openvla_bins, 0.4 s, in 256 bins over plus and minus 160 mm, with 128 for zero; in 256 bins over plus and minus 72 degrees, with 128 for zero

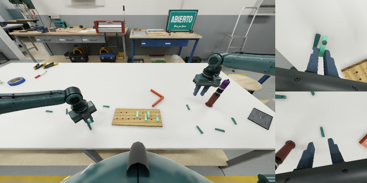R 364 12 565, 0 75 66, -100 -1 2, 32. L -273 171 543, -1 74 68, 72 -46 51, 13. Base. Head 0 42. Camera 548, 0 -74 -67

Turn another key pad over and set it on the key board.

128 162 160 128 128 128 75 203 121 132 128 144 142 0 128 128 128 128 128
